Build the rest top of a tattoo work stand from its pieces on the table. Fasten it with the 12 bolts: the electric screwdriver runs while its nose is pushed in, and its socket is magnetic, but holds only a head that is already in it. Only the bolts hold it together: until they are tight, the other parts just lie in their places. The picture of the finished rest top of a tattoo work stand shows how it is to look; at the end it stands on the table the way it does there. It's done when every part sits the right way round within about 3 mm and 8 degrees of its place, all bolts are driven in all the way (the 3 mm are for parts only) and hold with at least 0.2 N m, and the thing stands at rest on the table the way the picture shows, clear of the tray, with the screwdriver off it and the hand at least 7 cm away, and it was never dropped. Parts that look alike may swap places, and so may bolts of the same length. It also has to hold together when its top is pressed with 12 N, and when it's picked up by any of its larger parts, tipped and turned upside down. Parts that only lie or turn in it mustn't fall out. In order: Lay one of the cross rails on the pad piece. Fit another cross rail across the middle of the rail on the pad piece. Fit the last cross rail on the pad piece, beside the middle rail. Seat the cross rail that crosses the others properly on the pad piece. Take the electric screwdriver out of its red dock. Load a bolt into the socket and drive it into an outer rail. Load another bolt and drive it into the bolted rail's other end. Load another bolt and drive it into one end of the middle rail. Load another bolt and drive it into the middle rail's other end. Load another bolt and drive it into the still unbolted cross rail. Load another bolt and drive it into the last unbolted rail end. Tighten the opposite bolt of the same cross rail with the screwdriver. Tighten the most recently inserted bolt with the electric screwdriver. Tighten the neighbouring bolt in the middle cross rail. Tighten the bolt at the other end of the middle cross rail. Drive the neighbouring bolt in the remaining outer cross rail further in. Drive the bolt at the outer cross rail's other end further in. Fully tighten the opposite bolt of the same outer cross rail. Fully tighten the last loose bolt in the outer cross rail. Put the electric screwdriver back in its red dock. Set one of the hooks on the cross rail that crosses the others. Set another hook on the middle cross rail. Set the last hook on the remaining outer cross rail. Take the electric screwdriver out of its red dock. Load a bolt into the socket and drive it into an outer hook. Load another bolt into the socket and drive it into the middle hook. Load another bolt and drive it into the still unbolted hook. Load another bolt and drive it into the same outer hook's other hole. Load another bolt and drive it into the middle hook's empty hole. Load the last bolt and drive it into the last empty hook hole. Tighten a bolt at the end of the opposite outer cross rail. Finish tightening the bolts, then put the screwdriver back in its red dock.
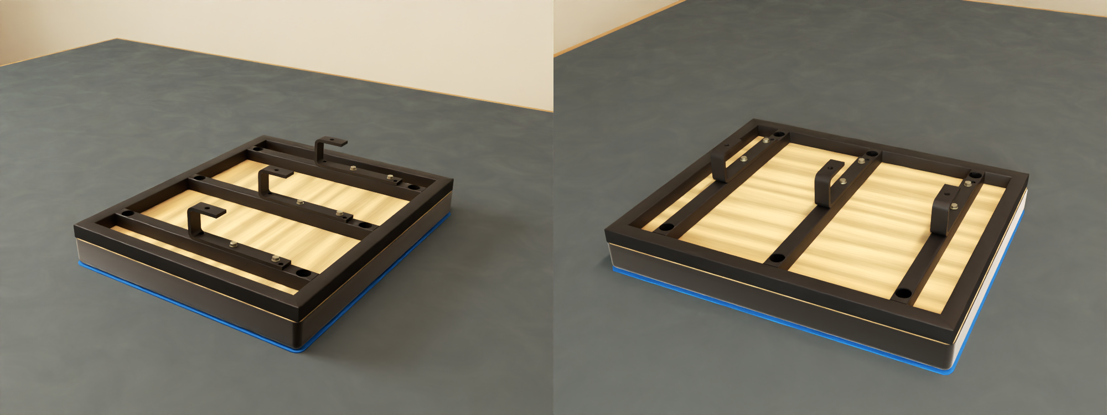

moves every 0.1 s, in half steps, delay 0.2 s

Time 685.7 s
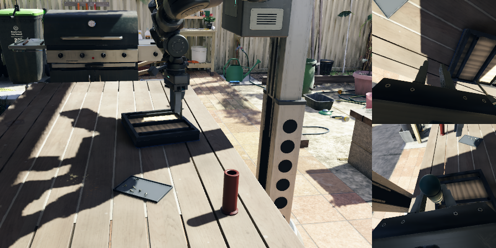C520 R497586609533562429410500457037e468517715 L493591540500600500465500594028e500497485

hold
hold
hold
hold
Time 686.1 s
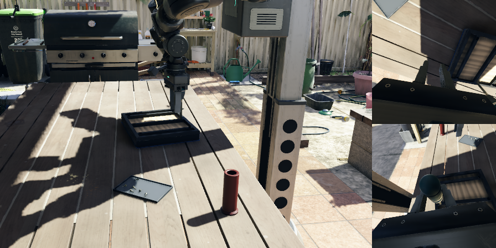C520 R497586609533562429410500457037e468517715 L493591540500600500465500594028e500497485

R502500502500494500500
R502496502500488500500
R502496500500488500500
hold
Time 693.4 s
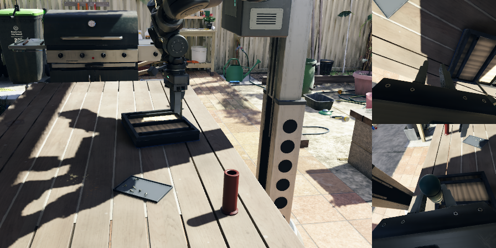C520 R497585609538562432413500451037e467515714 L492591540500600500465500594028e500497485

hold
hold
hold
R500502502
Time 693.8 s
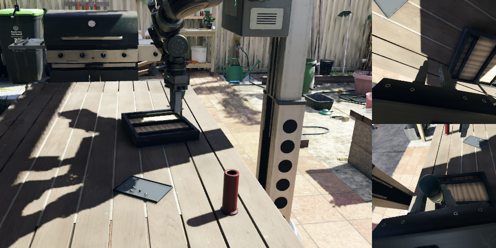C520 R497585609538562432413500451037e467515714 L493591540500600500465500594028e500497485

R500516502
R500518500
R500502500500502500500
R500488500
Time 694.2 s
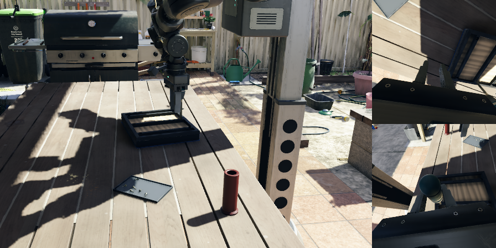C520 R497587609538562432413500451037e467517713 L493591540500600500465500594028e500497485

R500502500500500500500
hold
hold
hold
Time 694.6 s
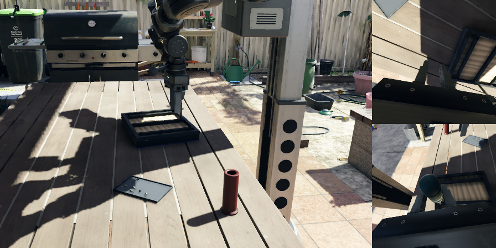C520 R497586609538562432413500451037e467516713 L493591540500600500465500594028e500497485

hold
hold
R500498500500502500500
R500492500
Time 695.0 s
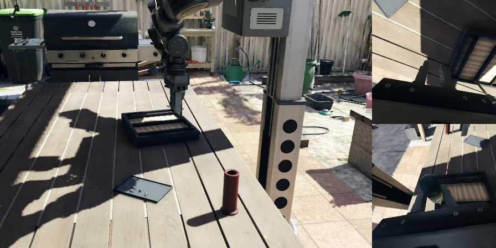C520 R497586609538562432413500451037e467516713 L493591540500600500465500594028e500497485

R500490500
hold
hold
hold
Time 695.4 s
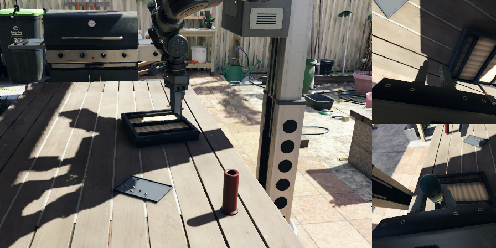C520 R497586609538562432413500451037e467516714 L493591540500600500465500594028e500497485

hold
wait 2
R500500500
R500510500
R500520500
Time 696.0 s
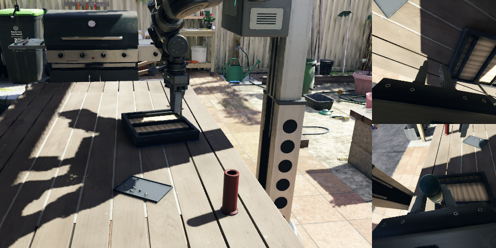C520 R497585609538562432413500451037e467516714 L493591540500600500465500594028e500497485

R500510502498502500500
R500490502
R500486500500504500500
R500504500500498500500
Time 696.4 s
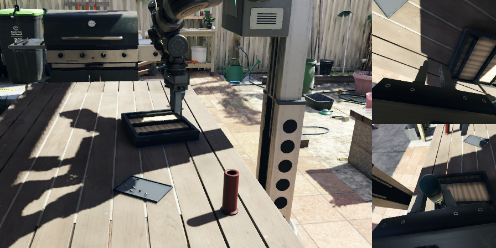C520 R497586609538562431413500451037e468517714 L493591540500600500465500594028e500497485

hold
hold
hold
R500502500
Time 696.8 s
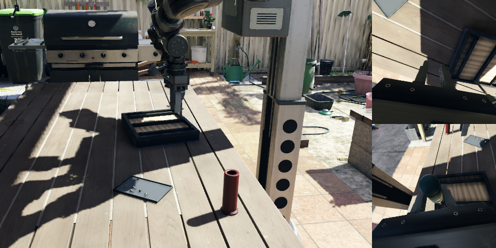C520 R497586609539562432413500451037e467517713 L493591540500600500465500594028e500497485

hold
R500494500
R500482500500502500500
R500478500
hold
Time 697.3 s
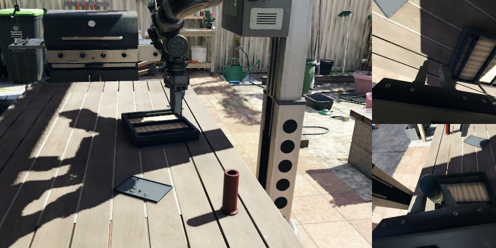C520 R497586609538562432413500451037e467516714 L493591540500600500465500594028e500497485

hold
hold
hold
hold
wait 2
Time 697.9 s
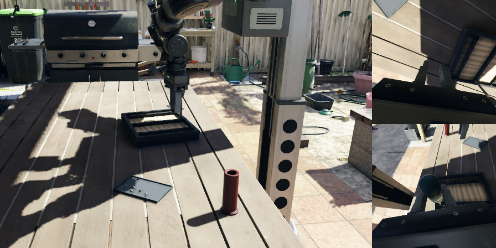C520 R497584609538562432413500451037e467515714 L493591540500600500465500594028e500497485

hold
R500496500
R500492500
R500486498
R503476492500502500500
R509470479500506500500
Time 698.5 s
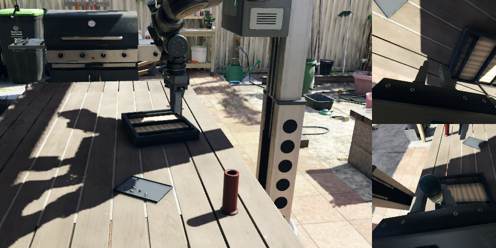C520 R497583609538562432413500451037e467515714 L493591540500600500465500594028e500497485

R519472457500514500500
R527482432500522500500
R534490413500528500500e489534425
R534496407500530500500
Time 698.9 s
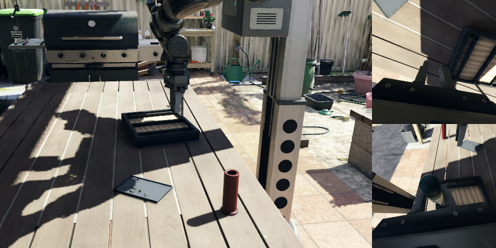C520 R499578603534562429410500457037e466514712 L493591540500600500465500594028e500497485

R530504418500526500500
R522508440498520500500
R514512467498512500500
R505512488
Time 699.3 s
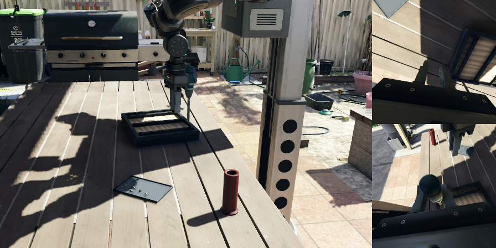C520 R506579585519563425403500475037e465523694 L493591539500600500465500594028e500497485

hold
hold
hold
hold
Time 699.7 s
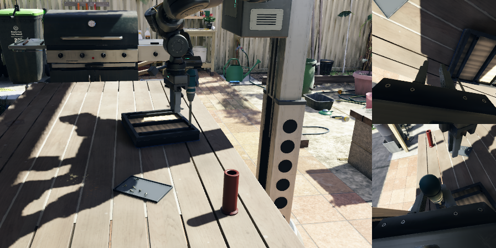C520 R506580584517562424403500478037e466526692 L493591540500600500465500594028e500497485

hold
hold
hold
hold
hold
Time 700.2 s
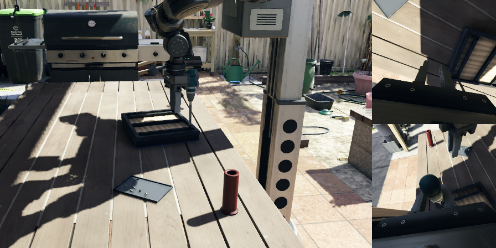C520 R506580583517562424403500478037e466526692 L493591540500600500465500594028e500497485

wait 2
R500502502
R500508502
R500512502502500500500
R502510500
R502508500
